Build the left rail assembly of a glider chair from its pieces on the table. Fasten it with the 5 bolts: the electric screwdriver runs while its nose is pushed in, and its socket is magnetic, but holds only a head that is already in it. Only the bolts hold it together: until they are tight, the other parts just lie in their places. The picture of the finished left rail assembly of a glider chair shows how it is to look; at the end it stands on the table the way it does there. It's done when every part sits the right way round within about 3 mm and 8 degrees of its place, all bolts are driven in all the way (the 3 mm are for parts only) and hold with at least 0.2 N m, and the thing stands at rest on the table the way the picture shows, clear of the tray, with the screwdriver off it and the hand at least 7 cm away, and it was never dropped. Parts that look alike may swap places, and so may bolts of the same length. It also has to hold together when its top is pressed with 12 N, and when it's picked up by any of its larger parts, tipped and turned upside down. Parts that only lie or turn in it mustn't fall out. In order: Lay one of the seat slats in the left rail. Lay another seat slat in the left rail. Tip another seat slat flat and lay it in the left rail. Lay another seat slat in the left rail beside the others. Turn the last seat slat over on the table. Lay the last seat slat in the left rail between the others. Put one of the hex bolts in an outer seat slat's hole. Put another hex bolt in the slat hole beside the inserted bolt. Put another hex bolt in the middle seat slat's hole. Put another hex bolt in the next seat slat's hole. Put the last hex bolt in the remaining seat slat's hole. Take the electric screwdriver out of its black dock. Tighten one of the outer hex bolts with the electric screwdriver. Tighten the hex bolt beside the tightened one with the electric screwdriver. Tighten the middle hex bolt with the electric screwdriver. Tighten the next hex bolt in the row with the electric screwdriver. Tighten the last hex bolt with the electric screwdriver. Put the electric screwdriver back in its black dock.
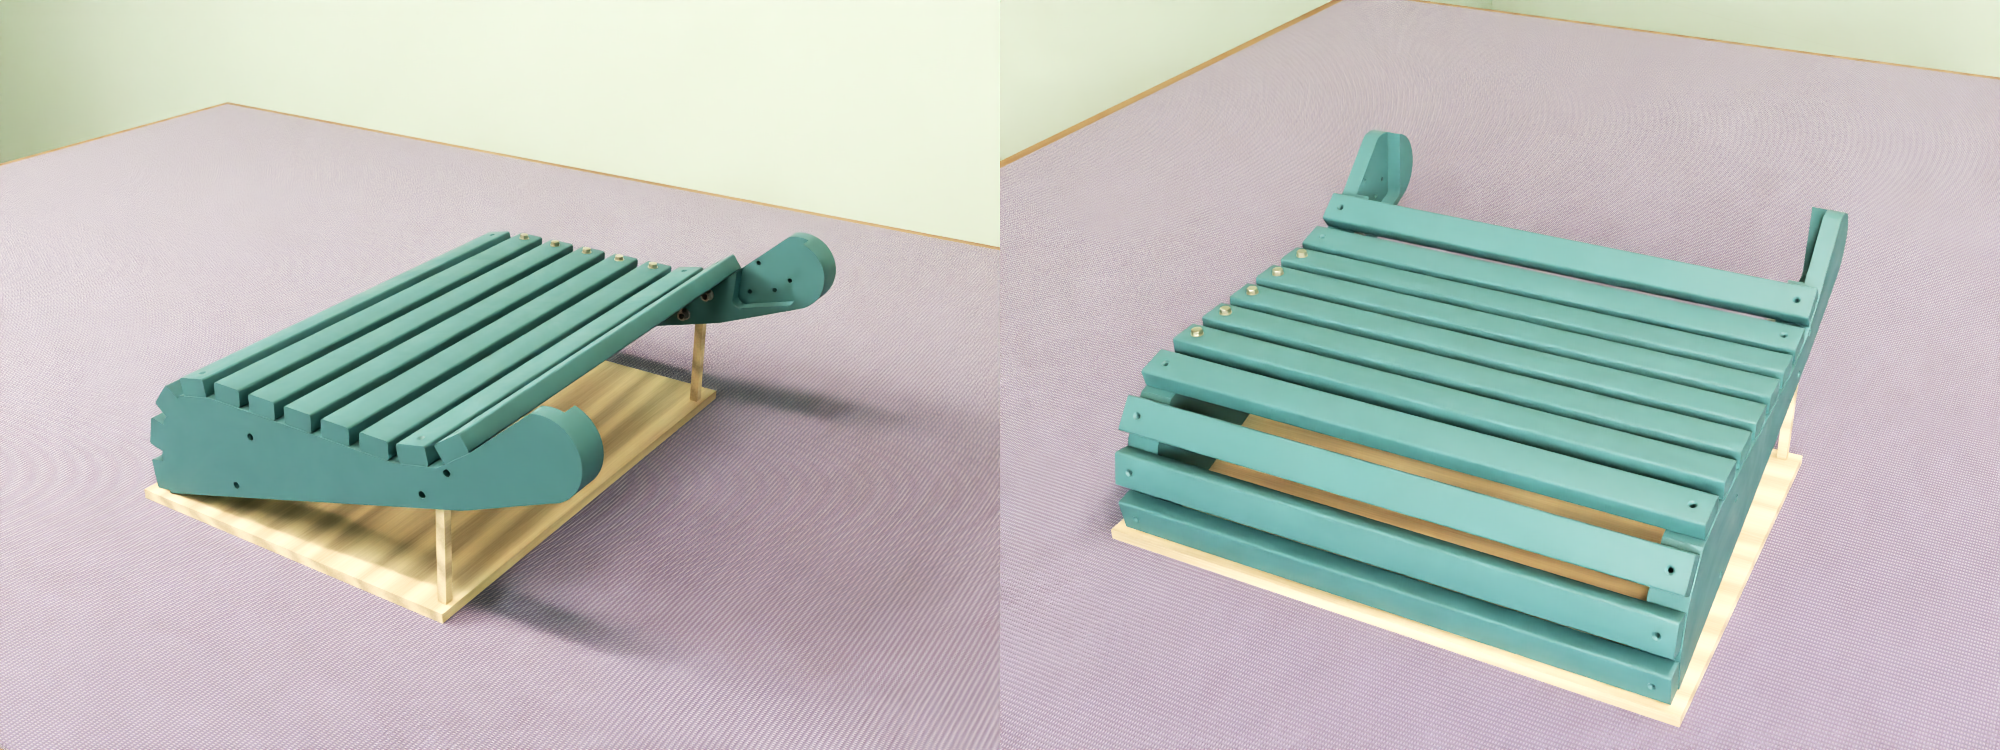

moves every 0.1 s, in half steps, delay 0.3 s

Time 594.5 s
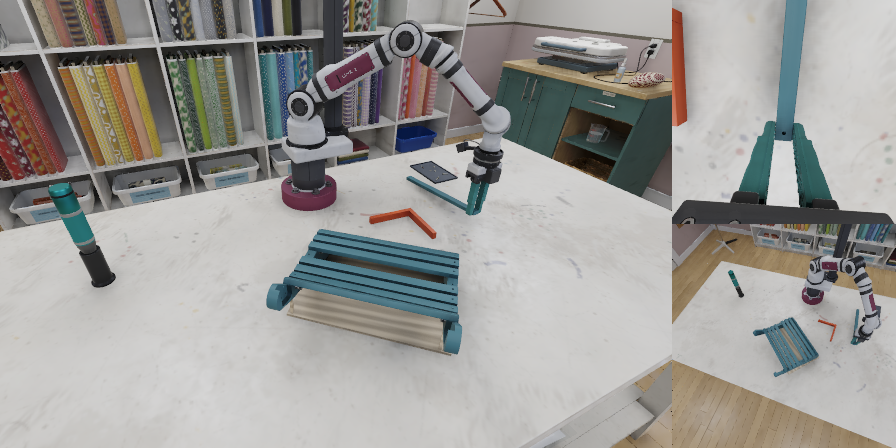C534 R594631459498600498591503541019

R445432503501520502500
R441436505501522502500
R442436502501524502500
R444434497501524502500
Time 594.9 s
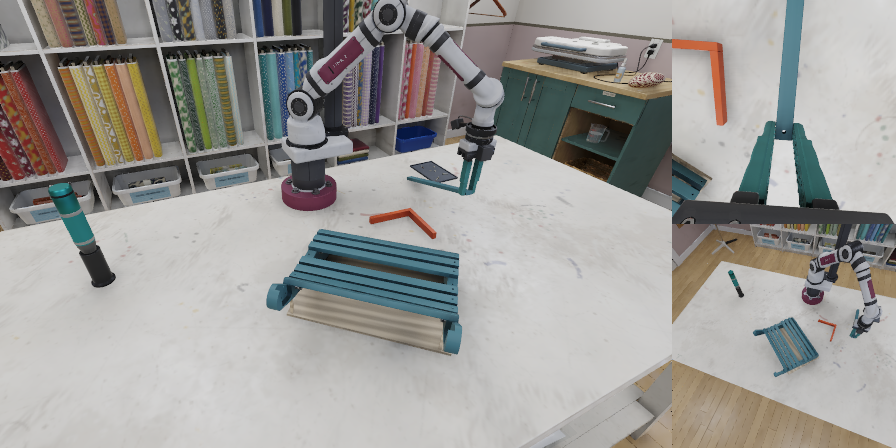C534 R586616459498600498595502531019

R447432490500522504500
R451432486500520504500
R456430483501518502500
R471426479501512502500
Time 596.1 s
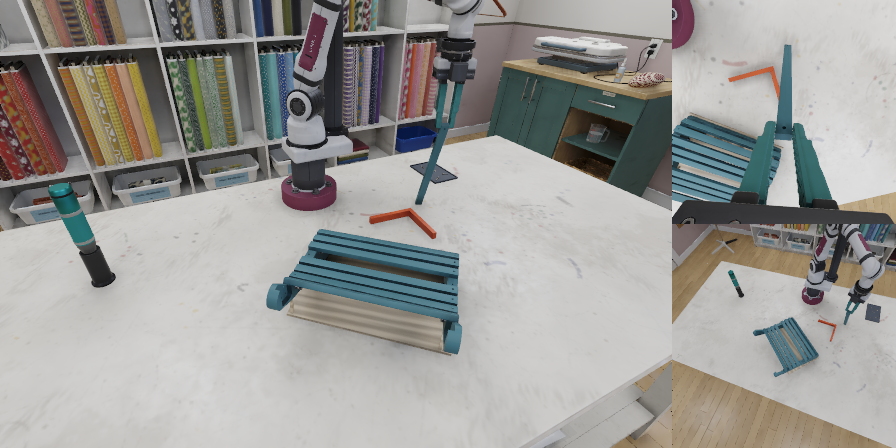C534 R564571457497600499600503501019

R530484463462516502500
R537492442461520503500
R542494431459520504500
R547494427462522505500
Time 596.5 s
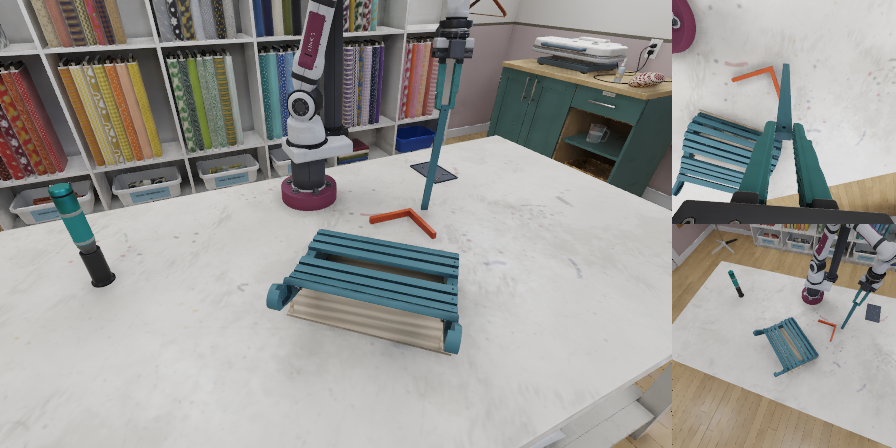C534 R566563464497598483600503496019

R551496427462522505500
R552500428463520507500
R553504435465518507500
R552512462470516507500
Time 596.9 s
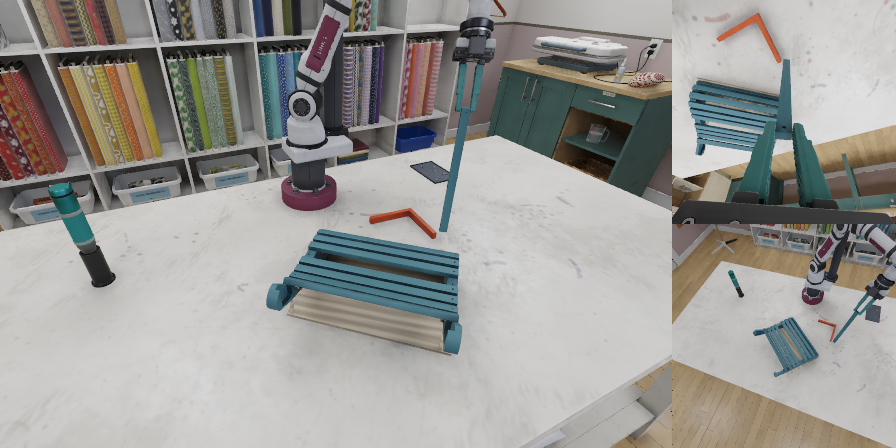C534 R574562450488589457598503480019

R550520496476512506500
R540526533486506503500
R532530560497502499500
R533528573504500498500
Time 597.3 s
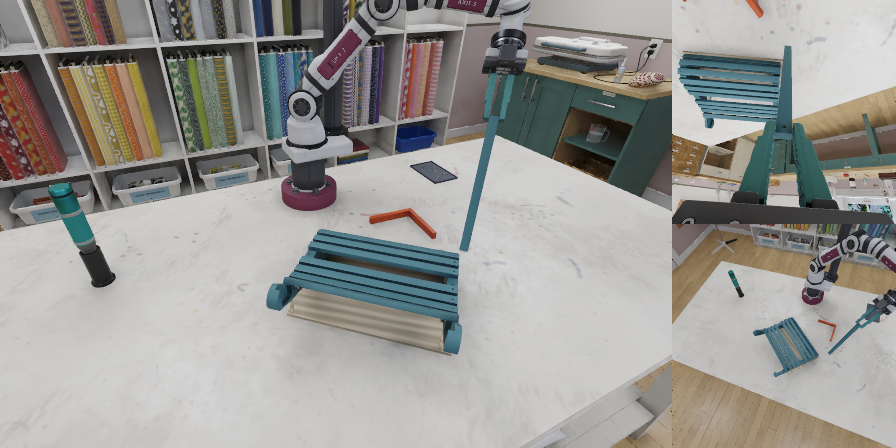C534 R585562438476576440594502465019

R533526578508498498500
R529528580513498495500
R528532581517500493500
R529536578519500494500
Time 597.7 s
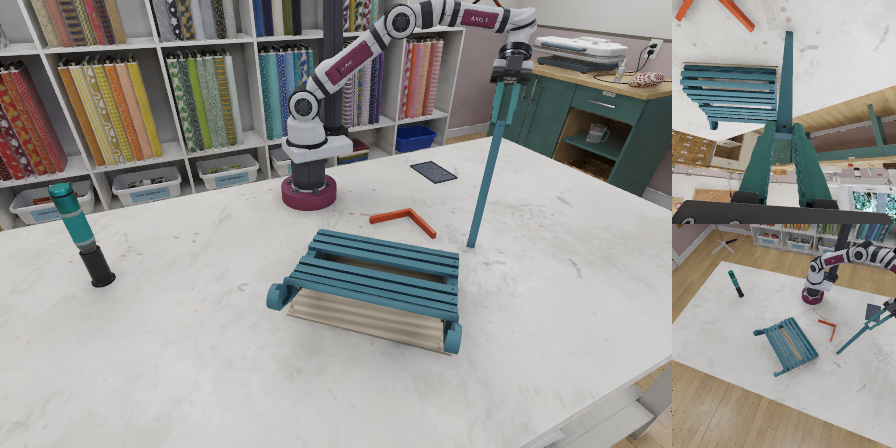C534 R593568449473573437592501462019

R529540578523500492500
R528548576527500490500
R527552574528500489500
R527558572530498488500
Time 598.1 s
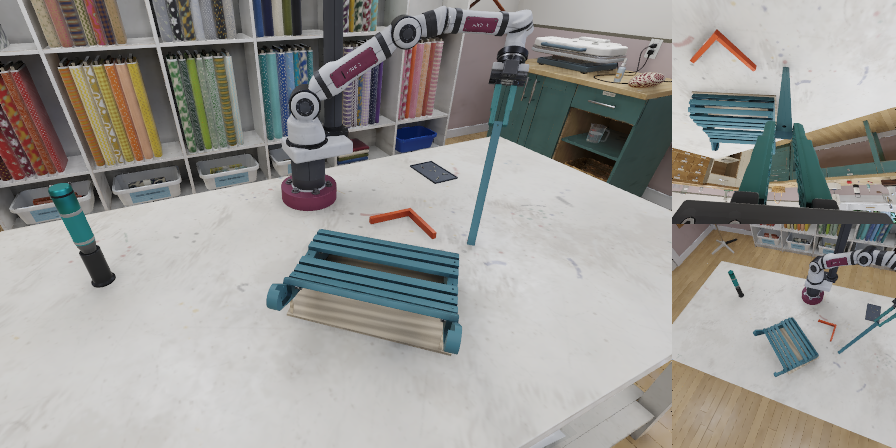C534 R599574466476580445592502462019

R527560567532498487500
R528562564535500488500
R526564561533500489500
R522568557530500488500
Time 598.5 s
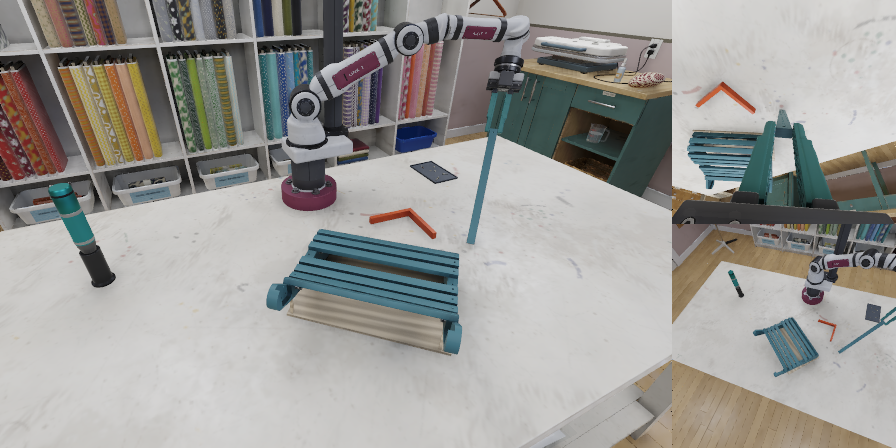C534 R605586482482590460593502463019

R519574551530500488500
R517576543528500489500
R513578536522500490500
R512576530519500492500
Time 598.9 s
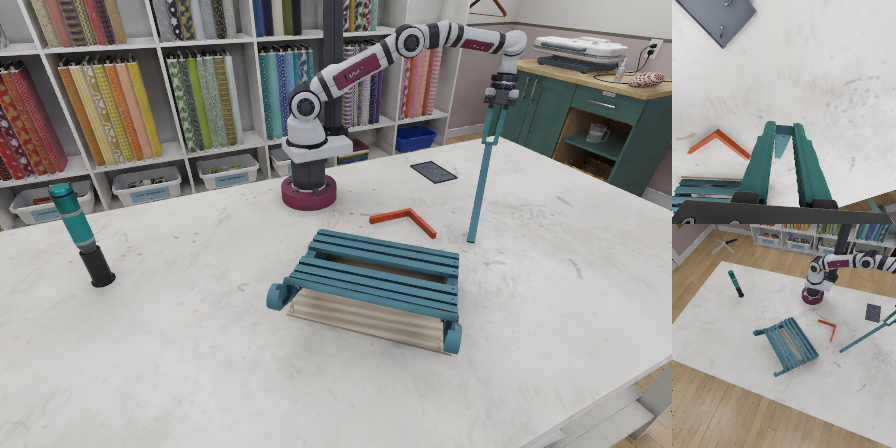C534 R610600495489598481593503463019

R511572524513500495500
R507566517509500495500
R505560513
R503552510
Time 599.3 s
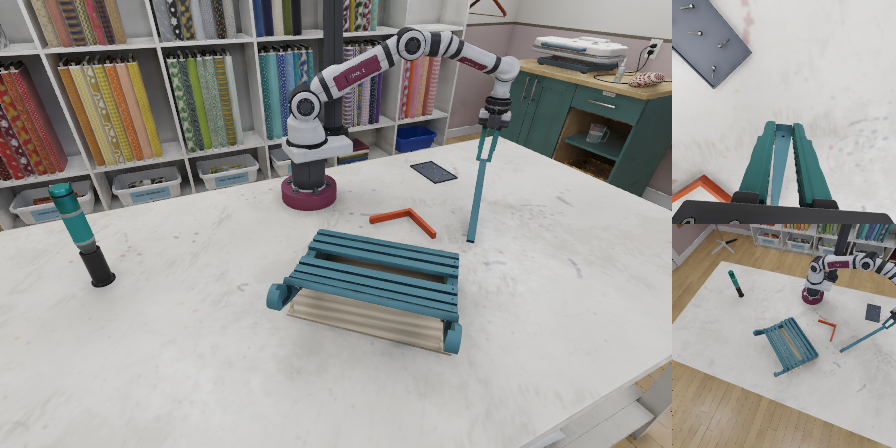C534 R613616504495600496593503464019

R503544505
R502536504
R502532504
R502524504
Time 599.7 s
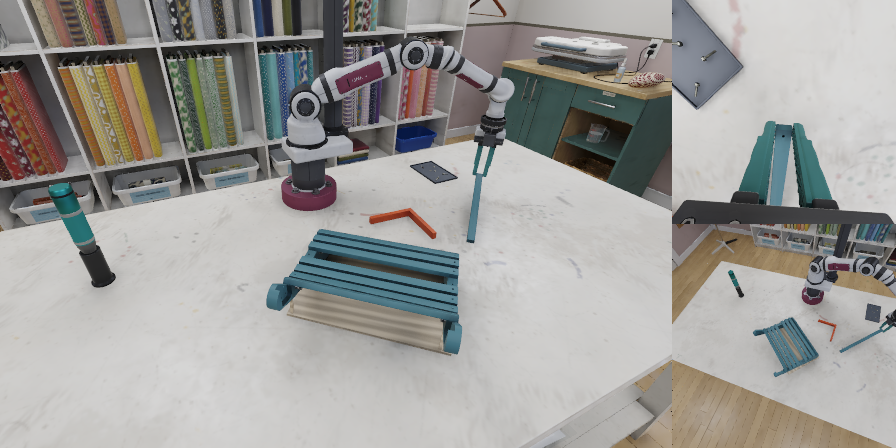C534 R614629507496600500593503464019

R503518501
R503514501
R500512500
R500510500
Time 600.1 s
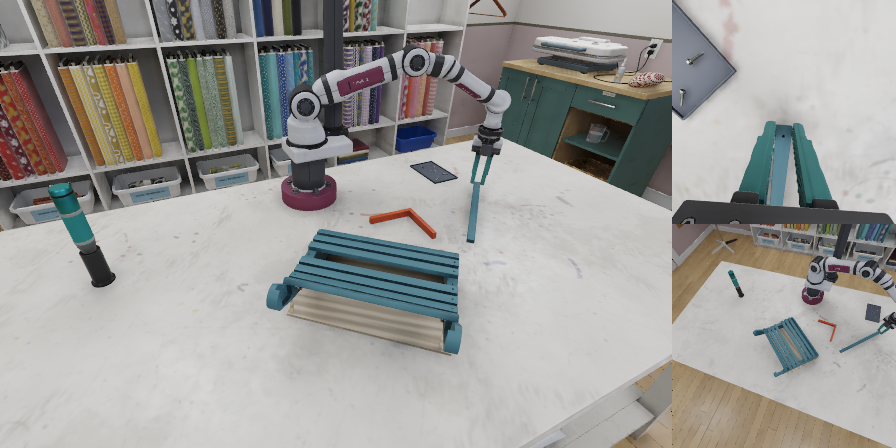C534 R614636507497600500593503464019

R500510500
R500510500
R500508500
hold
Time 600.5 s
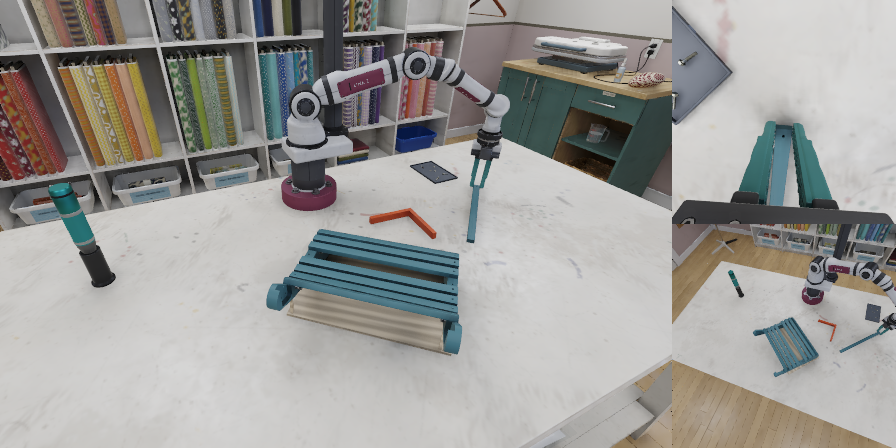C534 R614639508497600500593503464019

R500504500500500500515
hold
hold
hold
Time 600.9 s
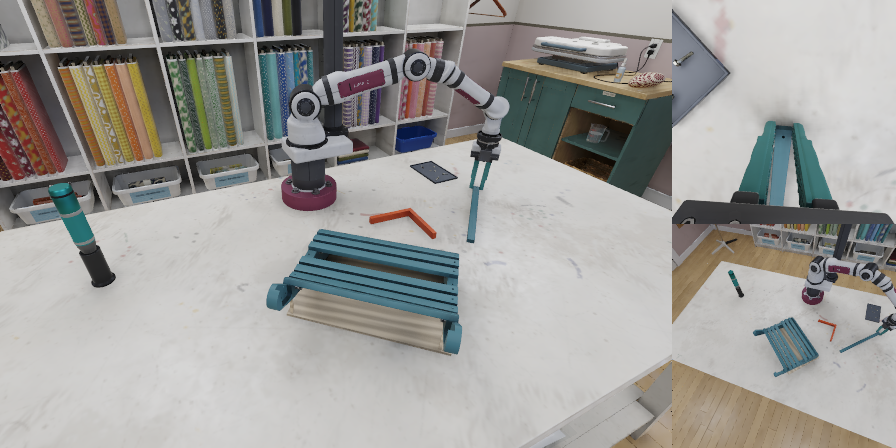C534 R614641508497600500593503464019

hold
hold
hold
hold
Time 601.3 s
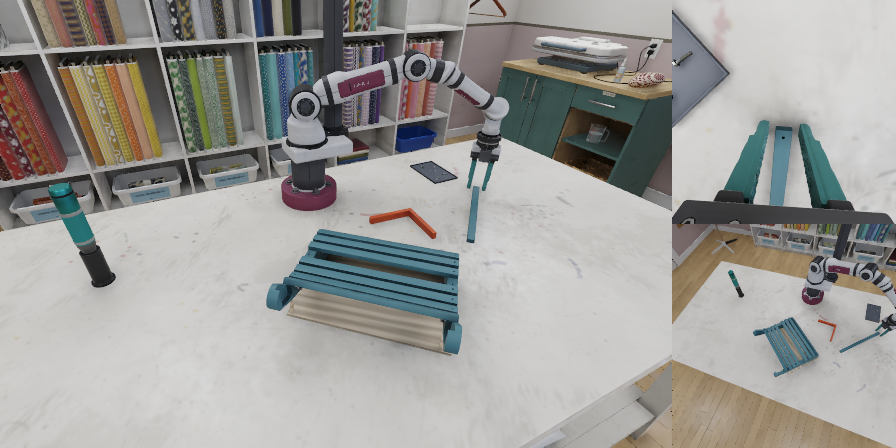C534 R614641508497600500593503464034

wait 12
R500498500
R500488500
R498478496500500500506
R494470476
R487466455
R481472440
R475482434
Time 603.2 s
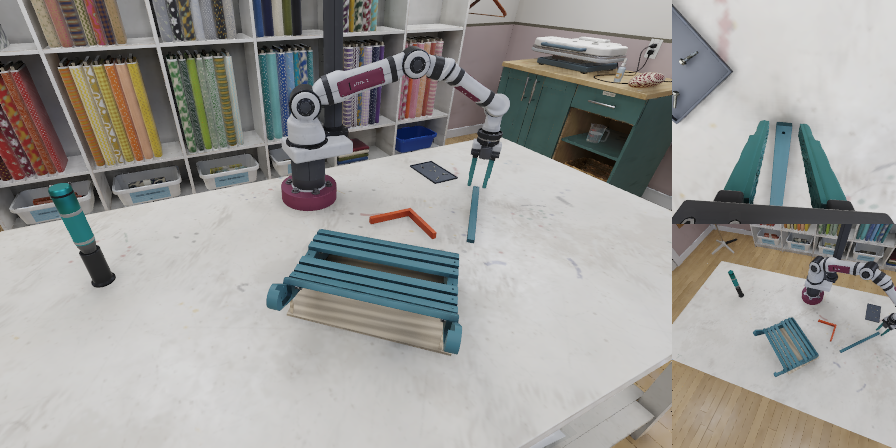C534 R614638507497600500593503464034

R479492448
R485496467
R491498484
hold
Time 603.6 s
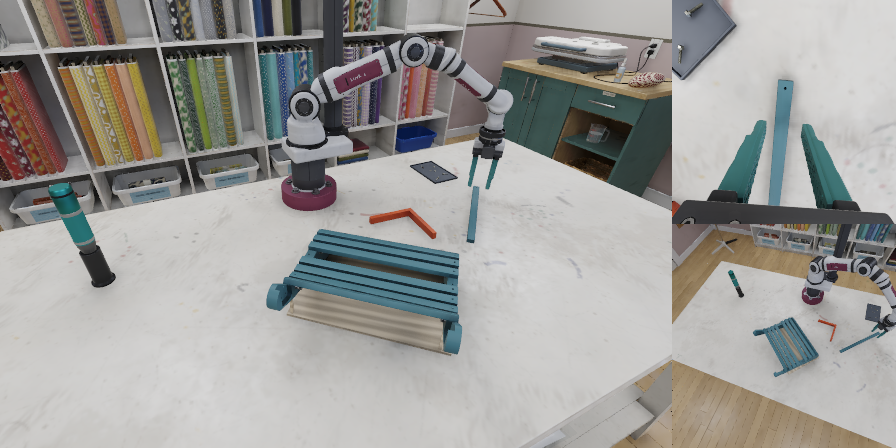C534 R610633494498600501593502464040

hold
hold
hold
hold
hold
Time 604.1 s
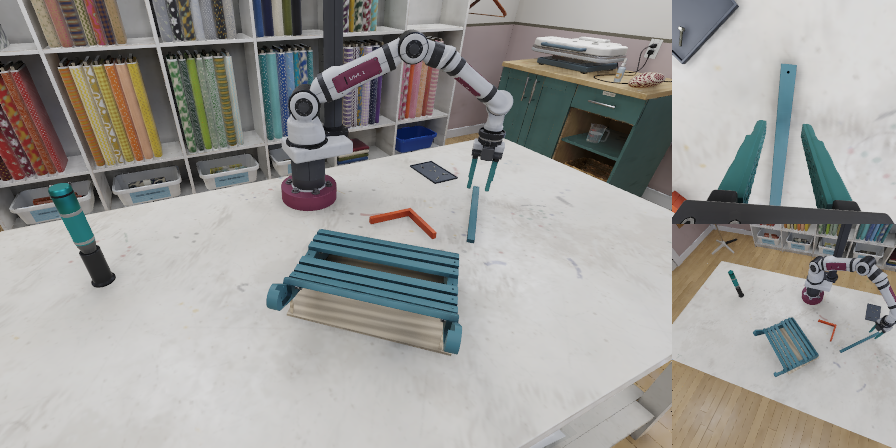C534 R608632491497600500593503464040

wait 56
R500502500500500500492
R501510502
R502518504
R501524502
R500528500
R500526500
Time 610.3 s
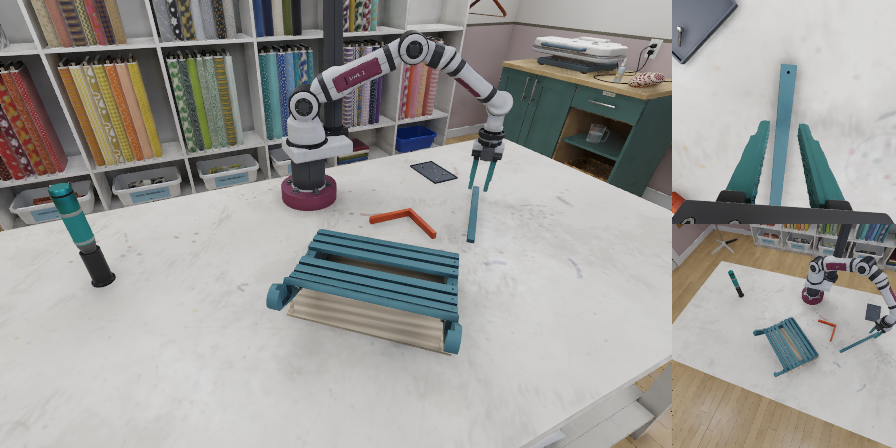C534 R609633491497600500593503464032

R500518500
R500510500
R500504500
hold
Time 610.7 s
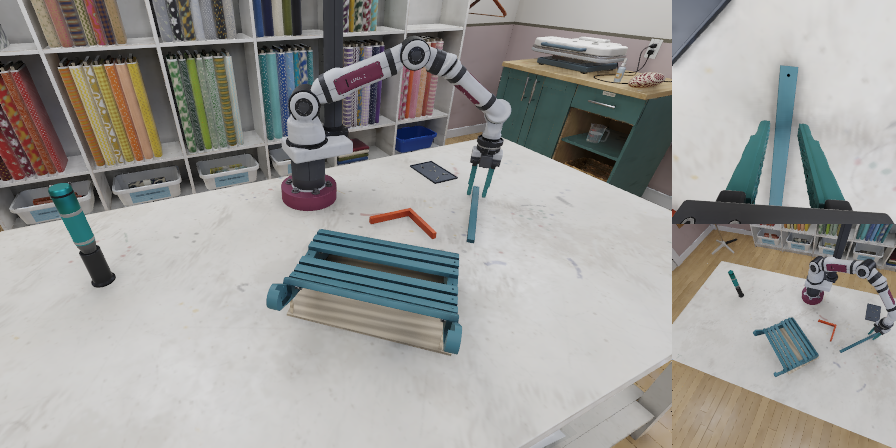C534 R609639492497600500593503464032

hold
R500500500500500500468
hold
hold
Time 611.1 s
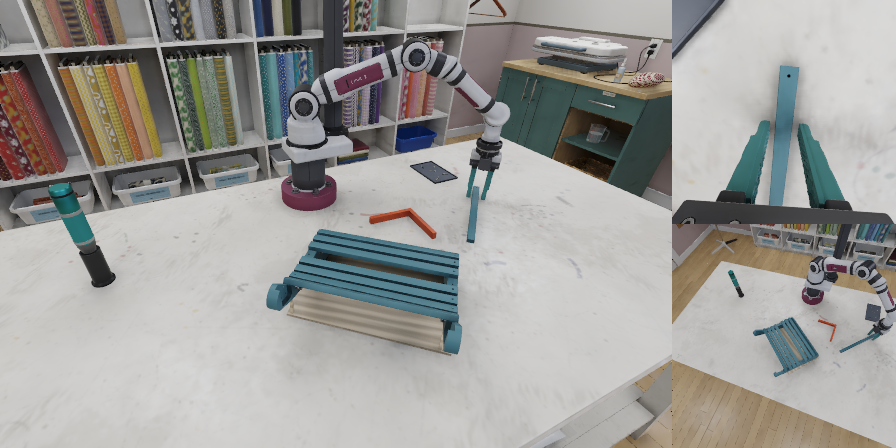C534 R609640492497600500593503464032

hold
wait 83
R500496500
R500484500
R501470493500502500500
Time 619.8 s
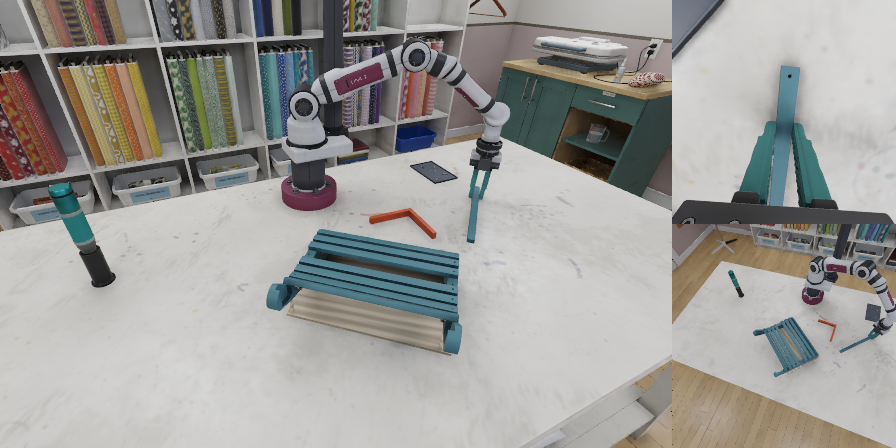C534 R609640492497600500593503464019

R500452475500508500500
R498438454500514500500
R495438432500522500500
R492444418499526503500
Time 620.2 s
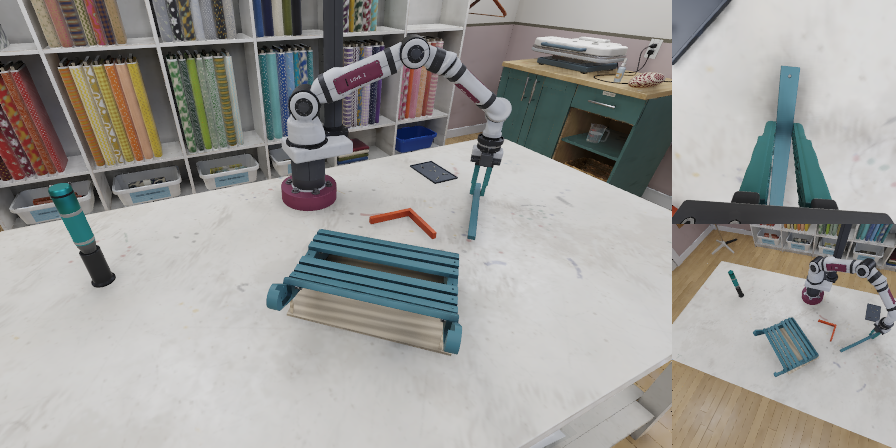C534 R609636490497600500593503463019

R490448410499528503500
R486452403498530501500
R481456401498532501500
R474460402498532501500
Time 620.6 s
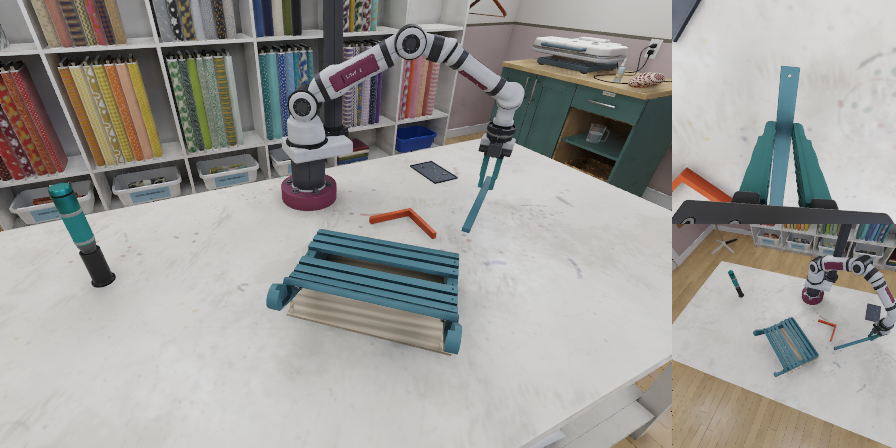C534 R607623475497600502585503448019

R471464400498532501500
R466466400498532501500
R461468403498532501500
R457470405497534499500
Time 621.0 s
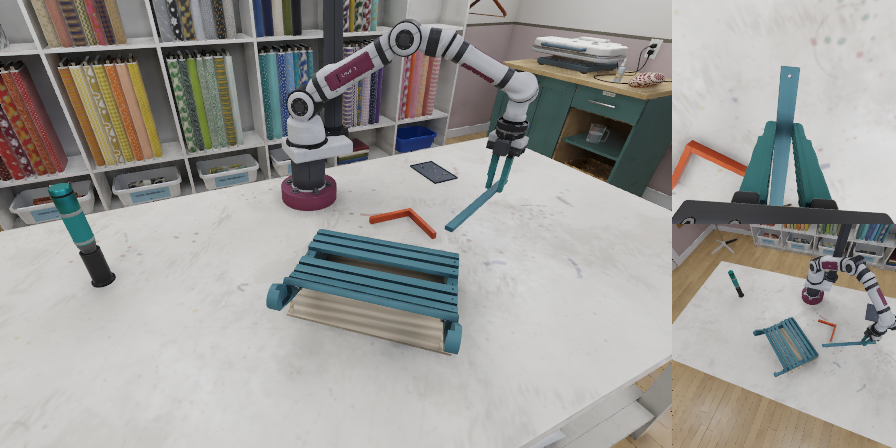C534 R603613454498600502571503429019

R454476407498534501500
R450480409500534500500
R443484408500534500500
R438486411498532501500
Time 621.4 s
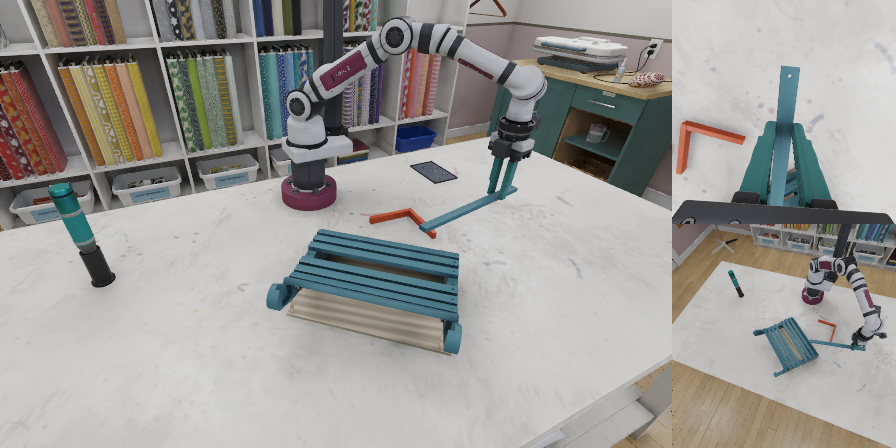C534 R594607434499600503551503414019

R434488415498532501500
R432492421498534501500
R429496423498534501500
R424500423498534501500
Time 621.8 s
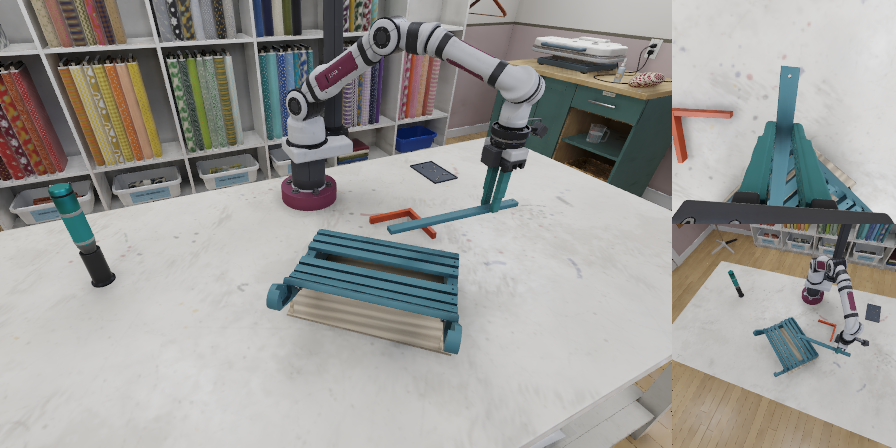C534 R582603414500600503528503404019

R420506427498534501500
R418512433498534501500
R417516436500534500500
R418520442501532502500
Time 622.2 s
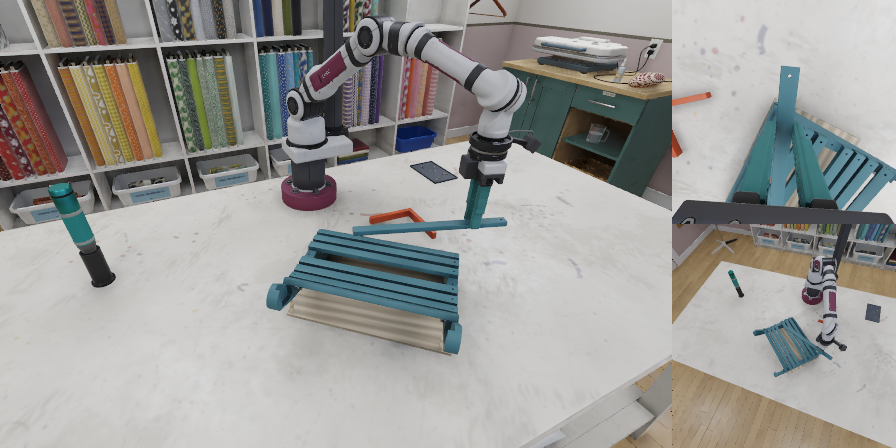C534 R566602398502600503503503400019

R425526450499530503500
R438530461498524501500
R463530477498514501500
R485526492
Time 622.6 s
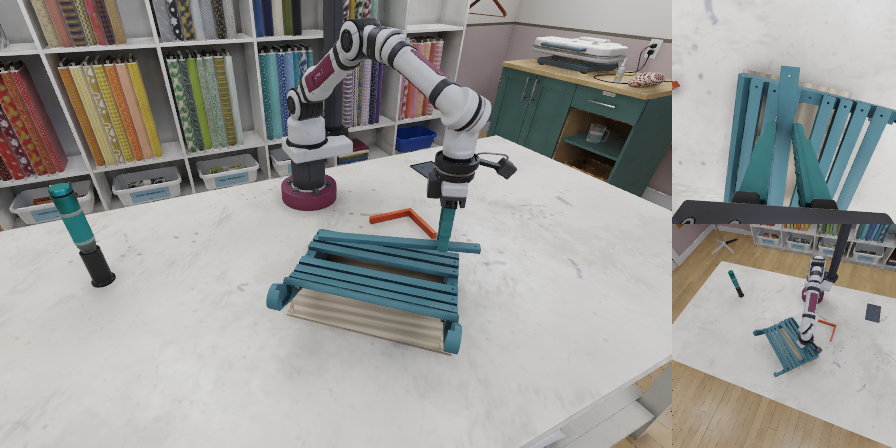C534 R548606385503600503478504402019

R496514500
hold
hold
hold
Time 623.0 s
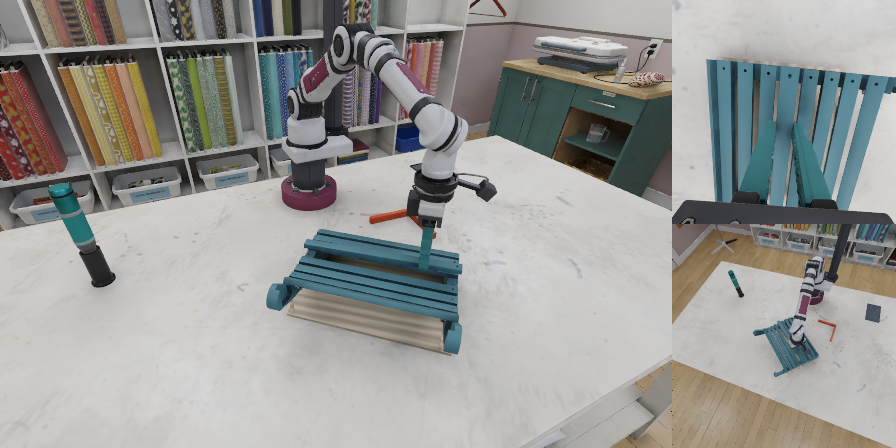C534 R541612381503600502470503405019

hold
hold
hold
hold
hold
hold
hold
hold
hold
hold
hold
hold
hold
R500500500
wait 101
R500504500
R500512500
R499516498
R499516498
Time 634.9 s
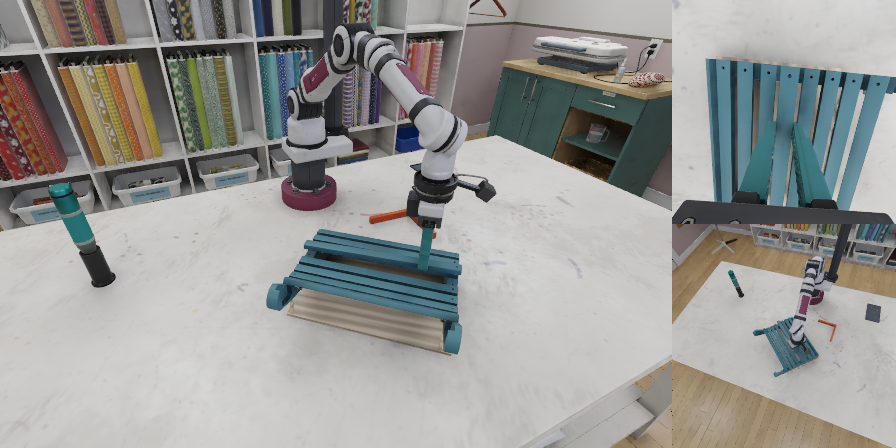C534 R541612381503600502470503405019

R499514498
R500512500
R500508500
hold
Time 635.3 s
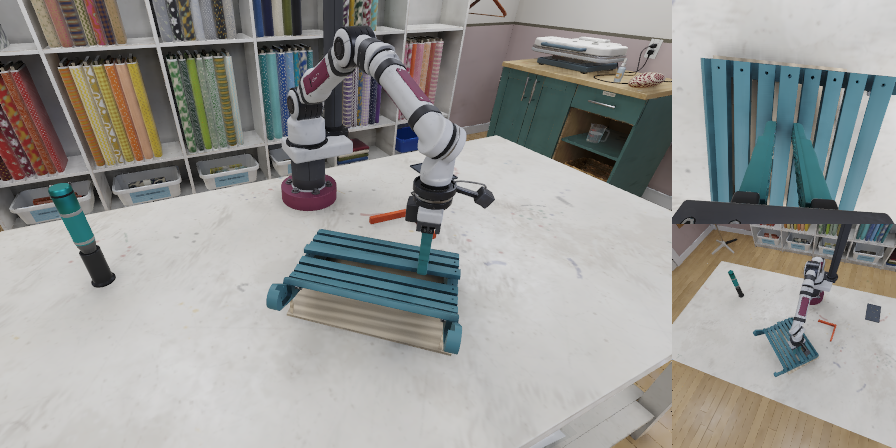C534 R541615380503600502470503405019

hold
hold
hold
hold
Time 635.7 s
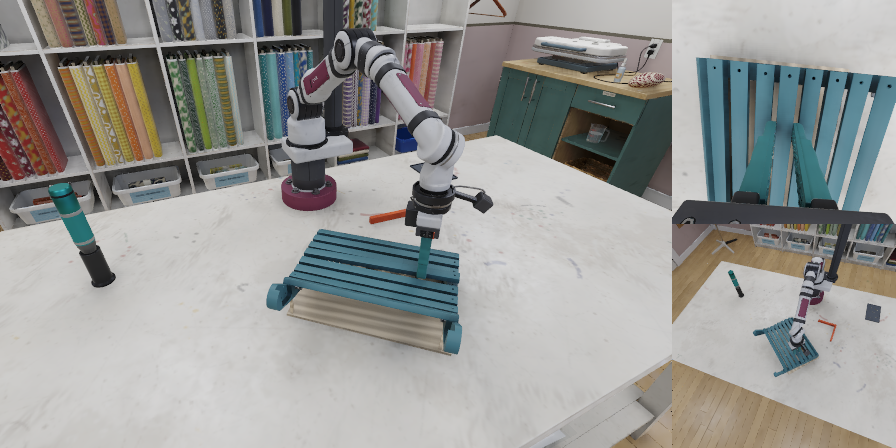C534 R541617380503600502470503405019

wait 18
R499500503
R499502503
hold
R500502500
R500502500
R500502500500500500515
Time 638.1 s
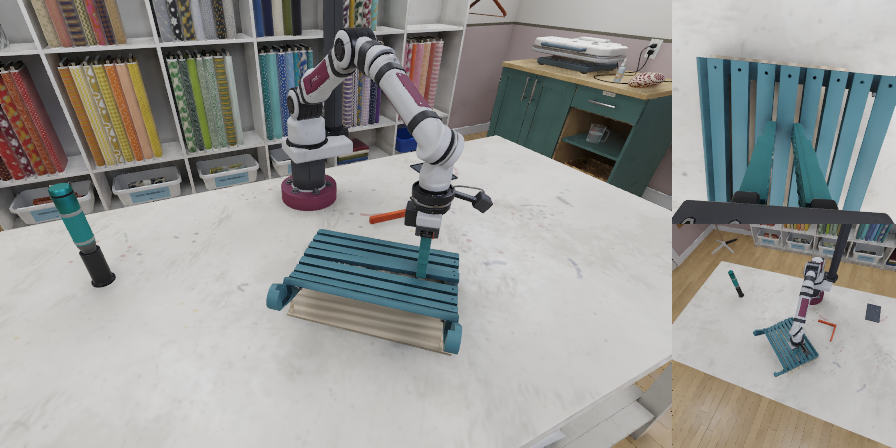C534 R541617381503600502470503405019

R500500500500500500506
hold
hold
hold
